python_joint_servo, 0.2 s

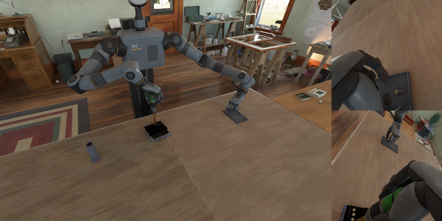R joints 32 54 -33 134 75 -74 -8, 442 -58 206, 0 0 -100, 24 97 0, 26, tips 17 17 124, 25 59 125, 6 60 124, -14 43 56. L joints 12 54 0 72 89 -82 -78, 506 484 24, 0 -1 -100, -43 90 -1, 4, tips 17 -31 107, 25 -61 109, 6 -44 75, -13 -40 66. Torso joints 646. Base. Camera 1181 -288 722, -74 30 -60, 38 92 -2
right.servo_j([0.551, 0.939, -0.572, 2.335, 1.302, -1.286, -0.135])
right.gripper.move(0.026)
right.move_thumb(0.017, 0.017, 0.124)
right.move_index(0.025, 0.059, 0.125)
right.move_middle(0.006, 0.060, 0.124)
right.move_ring(-0.014, 0.043, 0.056)
left.servo_j([0.212, 0.937, -0.006, 1.261, 1.548, -1.425, -1.356])
left.gripper.move(0.004)
left.move_thumb(0.017, -0.031, 0.107)
left.move_index(0.025, -0.061, 0.109)
left.move_middle(0.006, -0.044, 0.075)
left.move_ring(-0.013, -0.040, 0.066)
torso.move(0.646)
base.move(0.000, 0.000, 0.000)

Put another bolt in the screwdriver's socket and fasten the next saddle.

right.servo_j([0.548, 0.940, -0.575, 2.340, 1.296, -1.284, -0.133])
right.gripper.move(0.011)
right.move_thumb(0.019, 0.047, 0.116)
right.move_index(0.024, 0.046, 0.120)
right.move_middle(0.006, 0.044, 0.115)
right.move_ring(-0.013, 0.043, 0.056)
left.servo_j([0.211, 0.938, -0.006, 1.262, 1.548, -1.425, -1.356])
left.move_thumb(0.017, -0.032, 0.108)
